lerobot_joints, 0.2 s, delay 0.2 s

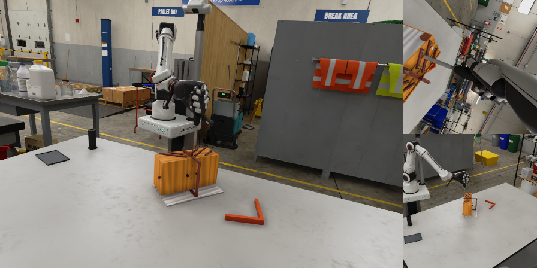R joints -42 11 119 -53 -51 -17, 471 558 316, 68 66 -32, -69 72 1, 0, tips 92 136 113, 31 50 89, 8 51 78, -17 52 69, -42 62 70. Torso joints 482. Base. Camera 1173 1024 503, -81 -51 -30, -56 82 10
{"j1.pos": -41.6, "j2.pos": 10.7, "j3.pos": 118.7, "j4.pos": -53.3, "j5.pos": -50.7, "j6.pos": -17.5, "grip.pos": 0, "thumb_x.pos": 91.7, "thumb_y.pos": 135.8, "thumb_z.pos": 113.1, "index_x.pos": 31.0, "index_y.pos": 49.8, "index_z.pos": 88.9, "middle_x.pos": 8.0, "middle_y.pos": 51.0, "middle_z.pos": 78.4, "ring_x.pos": -17.3, "ring_y.pos": 52.1, "ring_z.pos": 68.9, "little_x.pos": -41.8, "little_y.pos": 62.1, "little_z.pos": 70.4, "t1.pos": 482.2, "forward.pos": 0.0, "left.pos": 0.0, "turn_left.pos": 0.0}

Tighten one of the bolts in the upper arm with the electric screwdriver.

{"j1.pos": -43.2, "j2.pos": 9.8, "j3.pos": 119.0, "j4.pos": -53.3, "j5.pos": -48.9, "j6.pos": -17.4, "grip.pos": 0, "thumb_x.pos": 90.9, "thumb_y.pos": 135.3, "thumb_z.pos": 113.4, "index_x.pos": 31.1, "index_y.pos": 50.5, "index_z.pos": 86.6, "middle_x.pos": 7.7, "middle_y.pos": 53.8, "middle_z.pos": 78.9, "ring_x.pos": -17.0, "ring_y.pos": 54.4, "ring_z.pos": 67.6, "little_x.pos": -41.9, "little_y.pos": 63.0, "little_z.pos": 69.9, "t1.pos": 482.2, "forward.pos": 0.0, "left.pos": 0.1, "turn_left.pos": 0.0}
